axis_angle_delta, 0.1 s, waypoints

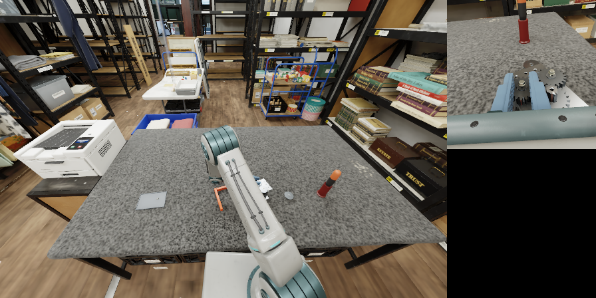R 498 -12 120, 5 -97 -23, -100 -5 1, 19. Base. Camera 8 153 765, 75 2 -66, 3 -100 0

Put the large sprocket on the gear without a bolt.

position: 0.0 0.2 0.9; rotation: -0.96 0.20 0.22 0.1
base: 0.0 0.0 0.0
